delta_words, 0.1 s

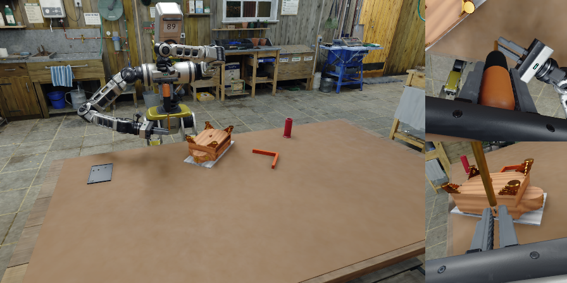R -230 523 1187, 99 16 3, 3 0 -100, 9. L -214 344 1187, 0 100 0, -96 0 -29, 33. Base. Camera 1407, 0 44 90, 100 0 0

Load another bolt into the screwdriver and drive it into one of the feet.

R left 22 down 1 near 5 tipaway 1 tipleft 3 open 1 L right 4 up 8 near 1 tipaway 0 close 33 B500500500
